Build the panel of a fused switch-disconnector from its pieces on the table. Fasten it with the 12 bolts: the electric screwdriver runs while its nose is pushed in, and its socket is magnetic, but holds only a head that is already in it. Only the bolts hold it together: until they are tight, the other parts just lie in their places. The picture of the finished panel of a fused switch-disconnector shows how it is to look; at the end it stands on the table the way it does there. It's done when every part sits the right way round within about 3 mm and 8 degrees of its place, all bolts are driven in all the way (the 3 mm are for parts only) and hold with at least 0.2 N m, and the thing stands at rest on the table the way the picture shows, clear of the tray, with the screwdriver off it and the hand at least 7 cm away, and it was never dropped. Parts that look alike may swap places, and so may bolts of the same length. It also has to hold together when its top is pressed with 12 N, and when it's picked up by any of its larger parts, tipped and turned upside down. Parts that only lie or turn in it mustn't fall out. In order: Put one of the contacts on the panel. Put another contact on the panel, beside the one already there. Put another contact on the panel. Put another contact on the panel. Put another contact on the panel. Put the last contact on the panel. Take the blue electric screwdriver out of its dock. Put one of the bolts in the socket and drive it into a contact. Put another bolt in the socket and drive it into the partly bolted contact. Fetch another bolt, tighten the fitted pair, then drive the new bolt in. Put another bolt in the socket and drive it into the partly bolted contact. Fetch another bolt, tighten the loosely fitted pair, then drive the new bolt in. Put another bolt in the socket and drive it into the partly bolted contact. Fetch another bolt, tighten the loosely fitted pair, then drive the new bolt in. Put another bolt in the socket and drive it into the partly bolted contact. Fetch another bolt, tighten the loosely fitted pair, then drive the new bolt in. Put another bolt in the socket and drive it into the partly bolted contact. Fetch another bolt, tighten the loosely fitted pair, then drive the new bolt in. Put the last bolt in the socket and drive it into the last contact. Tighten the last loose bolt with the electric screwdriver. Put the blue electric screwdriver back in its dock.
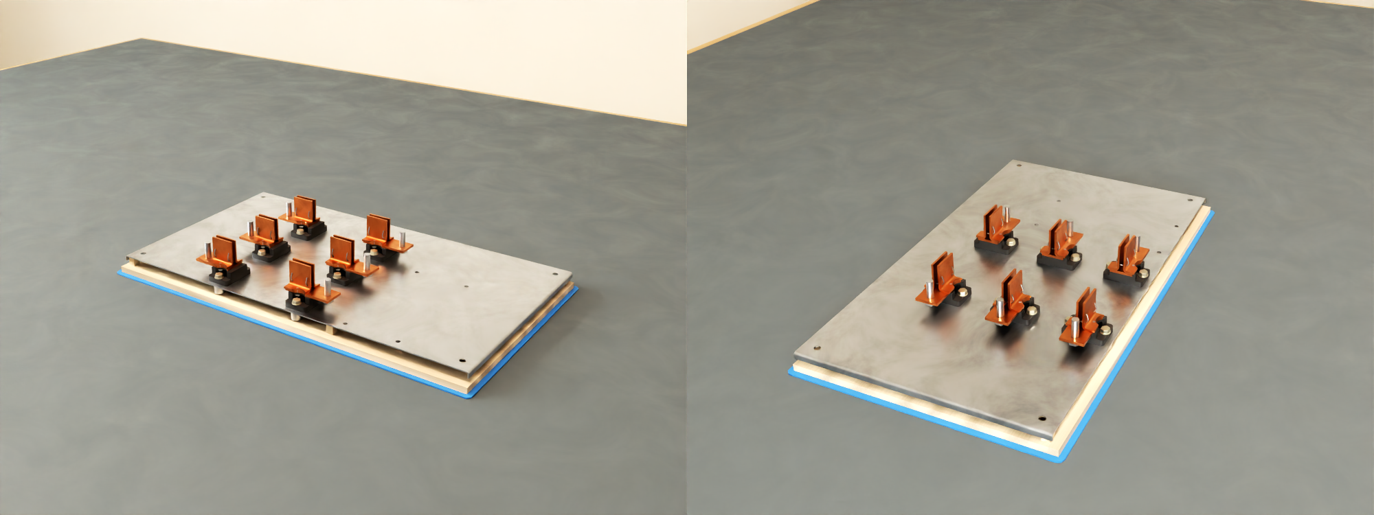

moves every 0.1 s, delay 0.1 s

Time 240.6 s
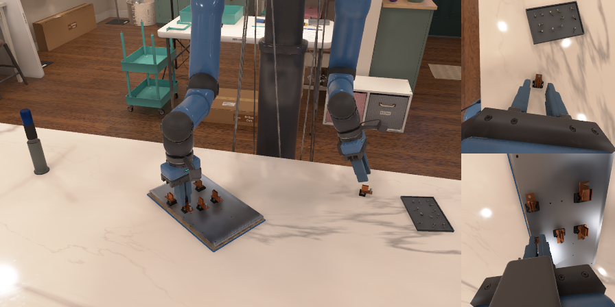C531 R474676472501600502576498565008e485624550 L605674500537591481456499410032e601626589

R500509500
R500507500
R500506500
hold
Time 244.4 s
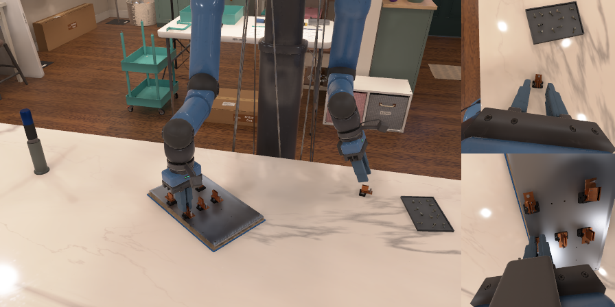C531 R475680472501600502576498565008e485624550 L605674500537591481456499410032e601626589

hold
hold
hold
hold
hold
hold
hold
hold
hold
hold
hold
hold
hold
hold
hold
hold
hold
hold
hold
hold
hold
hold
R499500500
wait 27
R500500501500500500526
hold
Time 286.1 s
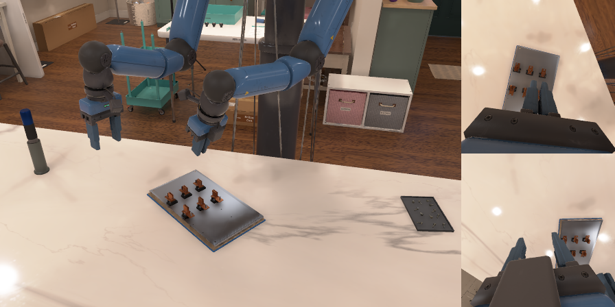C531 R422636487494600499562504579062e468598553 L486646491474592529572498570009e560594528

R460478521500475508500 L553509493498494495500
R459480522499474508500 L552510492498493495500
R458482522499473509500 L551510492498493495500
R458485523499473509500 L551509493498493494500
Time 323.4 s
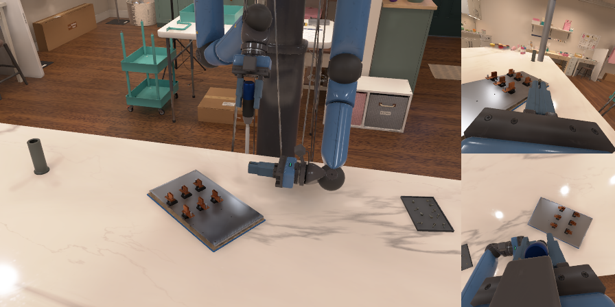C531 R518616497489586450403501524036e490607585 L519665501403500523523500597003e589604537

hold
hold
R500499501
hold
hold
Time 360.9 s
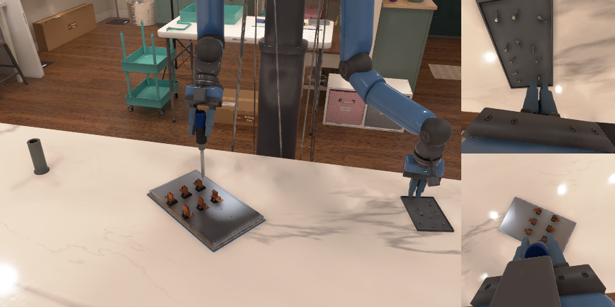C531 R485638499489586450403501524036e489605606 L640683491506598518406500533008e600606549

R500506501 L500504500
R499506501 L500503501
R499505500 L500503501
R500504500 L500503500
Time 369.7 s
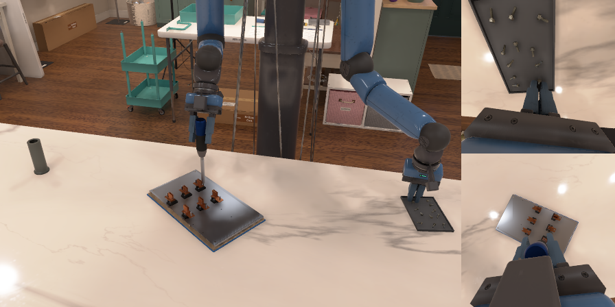C531 R485644499489586450403502524036e489604607 L640687491506598518406500533008e601606548

L501502500500500500497
hold
R501497500
L501502501500500500497
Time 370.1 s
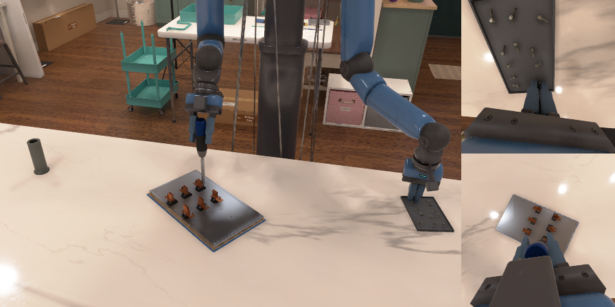C531 R485644499489586450403502524036e489604607 L640687491506598518406500533007e601606548

R500499500
L500500500
R501499500
hold
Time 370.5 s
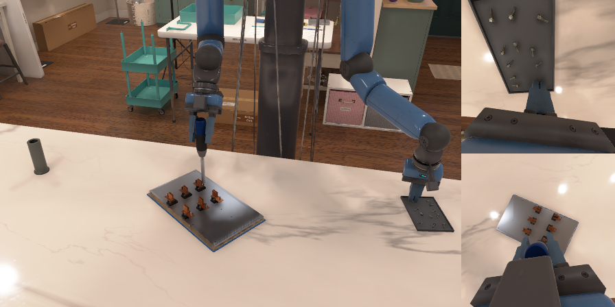C531 R485643499490586450403502524036e489604607 L640687491506598517406500533002e601606548

hold
hold
hold
hold
hold
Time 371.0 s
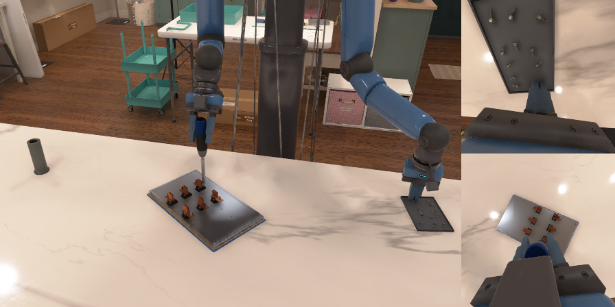C531 R485643499490586450403502524036e489604607 L640687491506598518406500533002e601606548

hold
R500500501
hold
R500500500
R501500500
R500500501
R499500502
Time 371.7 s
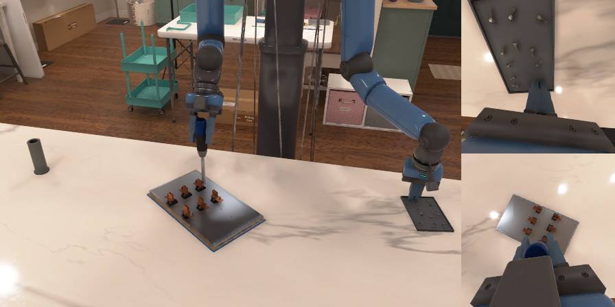C531 R485644499489586450403502524036e489604607 L640687491506598518406500533002e601606548

R498499502
hold
R500500500
R501500498
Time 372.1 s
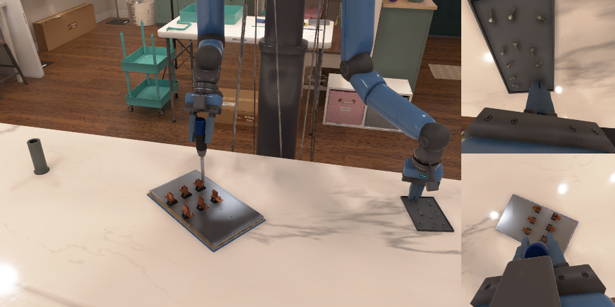C531 R484644500490586450403502524036e490604608 L640687491506598518406500533002e601606548

R502500498
hold
hold
R501500501
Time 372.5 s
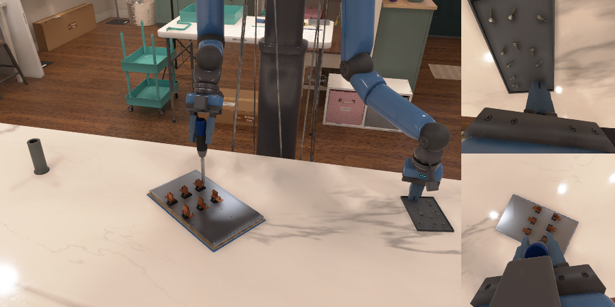C531 R485644499489586451403501524036e489604607 L640687491506598518406500533002e601606548

R501500502
R500501502
R499501500
hold
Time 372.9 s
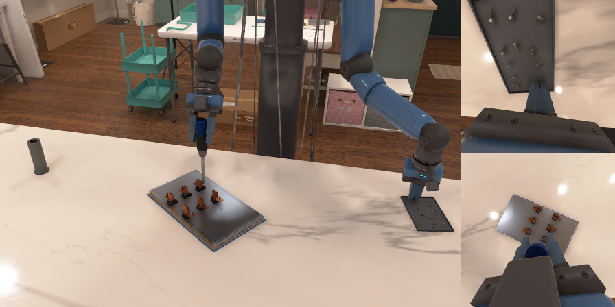C531 R485644499489586450403502524036e489604608 L640687491506598518406500533002e601606548

R499502499
hold
R500502500
R500502500
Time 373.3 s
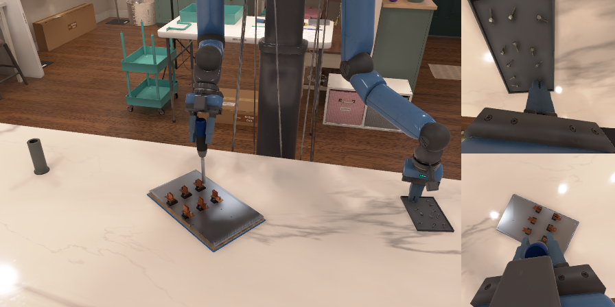C531 R485644499490586450403502524036e489604608 L640687491506598518406500533002e601606548

hold
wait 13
R499501500
R499499499
R500498499
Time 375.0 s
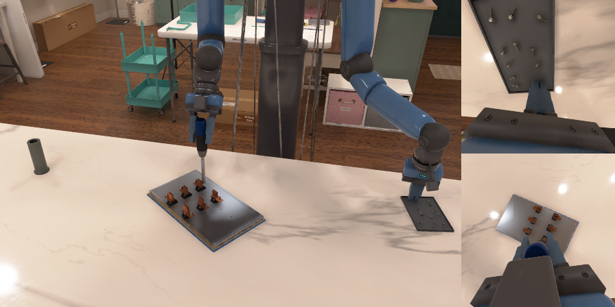C531 R485644499490586450403502524036e489604608 L640687491506598518406500533002e601606548

R500496499
R500495499
hold
R500498500
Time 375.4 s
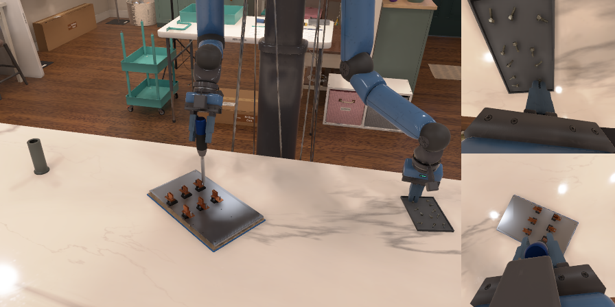C531 R485643499490586451403502524036e489604607 L640687491506598518406500533002e601606548

hold
hold
hold
hold
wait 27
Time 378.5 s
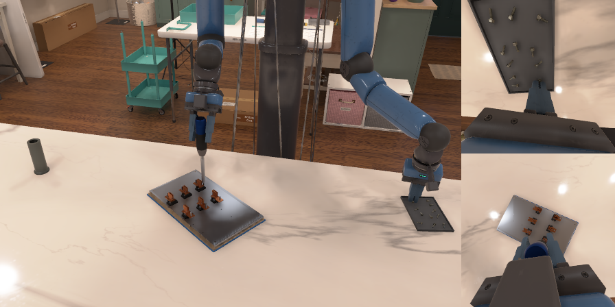C531 R485643499490586450403502524036e489604607 L640687491506598518406500533002e601606548

hold
hold
hold
hold
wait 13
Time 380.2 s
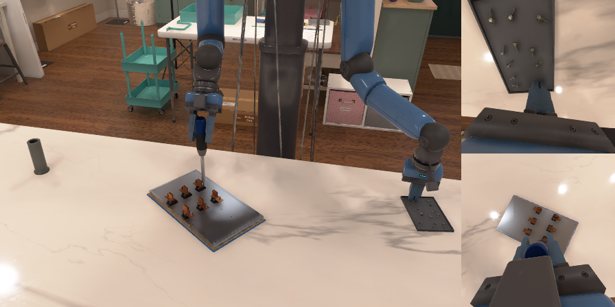C531 R485643499490586450403502524036e489604607 L640687491506598518406500533002e601606548

hold
hold
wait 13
R500500500 L499493500
R500501500 L499484500
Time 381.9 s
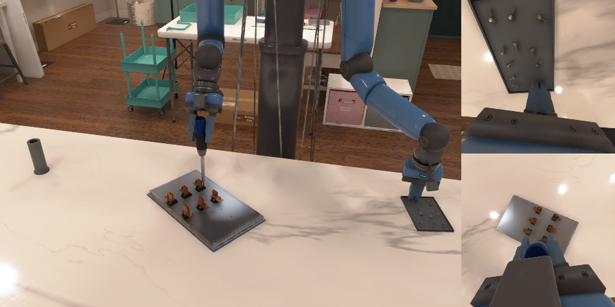C531 R485643499490586450403502524036e489604607 L640687491506598518406500533002e601606548

R499501501 L492479500499503503500
L481479501497506507500
R500500501 L465484502494510511500
R500500501 L451491502492514515500
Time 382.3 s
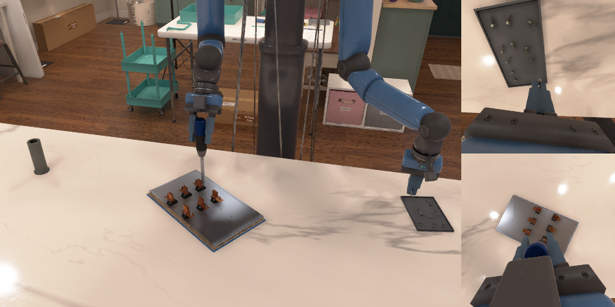C531 R484643499489586450403502524036e490604607 L636679491502599515407496537002e599607552

L444495502491516517500
R499500500 L443495502490517518500
L443495502490517518500
R501500500 L443494502491517518500
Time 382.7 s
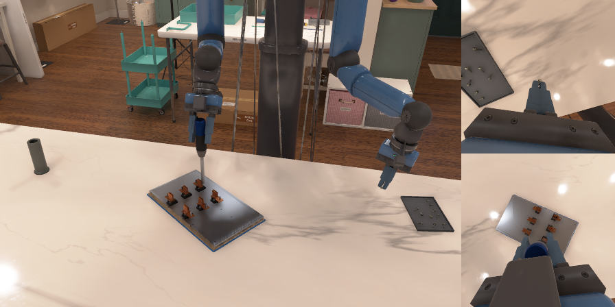C531 R484644499490586450403502524036e490604607 L613675492481598504421482559002e594607562

R502500501 L441494503491517518500
R502500501 L439495504490517519500
L440495506490517519500
R499499501 L441494505490517519500
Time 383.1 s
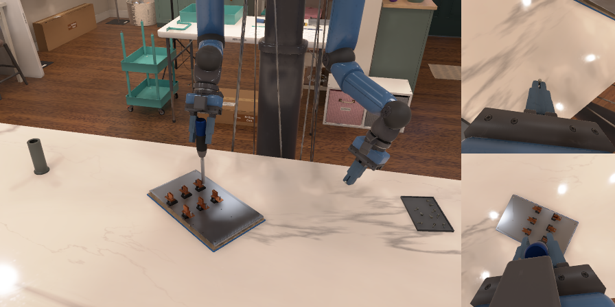C531 R485644499489586450403502524036e489604607 L587673493457590499445474580002e592606570

R498499501 L443494506490517519500
R498499501 L445492507491516519500
R499499500 L445491507491516518500
R501499499 L444492506490517518500
